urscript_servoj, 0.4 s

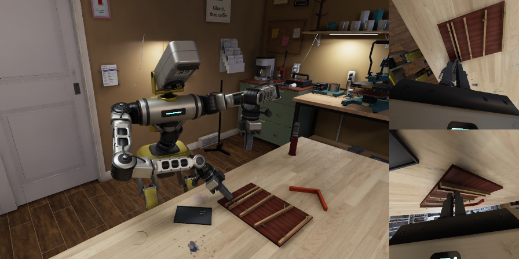R joints 69 13 -98 103 -145 50 -134, 401 138 47, 37 58 -73, -86 50 -3, 6. L joints 115 55 -98 113 -72 96 -47, 387 223 258, 0 0 -100, 97 -26 0, 11. Torso joints 358. Base. Camera 1121 -346 679, -85 38 -36, 41 91 0
servoj([1.2046, 0.2189, -1.7120, 1.8020, -2.5229, 0.8795, -2.3306]) # right
rq_move(241) # right
servoj([2.0118, 0.9671, -1.7079, 1.9758, -1.2536, 1.6809, -0.8213]) # left
rq_move(230) # left
set_torso([0.358])
set_base([0.000, 0.000, 0.0000])

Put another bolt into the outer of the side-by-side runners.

servoj([1.1911, 0.2086, -1.7260, 1.7876, -2.5507, 0.8844, -2.3265]) # right
rq_move(255) # right
set_base([0.000, 0.000, 0.0003])
